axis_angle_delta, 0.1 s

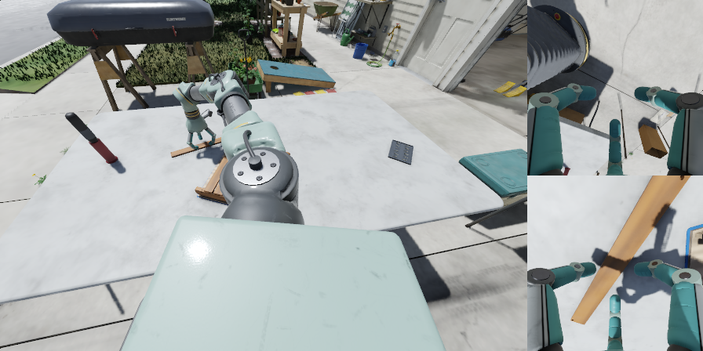R 383 -718 785, 0 0 -100, -53 85 0, 60, tips 0 -38 139, 32 19 139, -33 19 140. L 442 329 1031, 0 0 -100, 26 97 0, 60, tips 0 38 139, 33 -19 140, -32 -19 139. Base. Head -85 50. Camera 32 -77 1349, 5 -63 -77, -100 -9 0

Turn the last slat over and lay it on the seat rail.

right position: 0.3 0.3 -0.7; rotation: 0.48 -0.85 -0.20 0.1; gripper: 6.0; thumb: 0.0 0.0 0.0; index: 0.0 0.0 0.0; middle: 0.0 0.0 0.0
left position: 0.0 0.0 0.0; rotation: -0.95 0.28 0.16 0.1; gripper: 6.0; thumb: 0.0 0.0 0.0; index: 0.0 0.0 0.0; middle: 0.0 0.0 0.0
base: 0.0 0.0 0.0
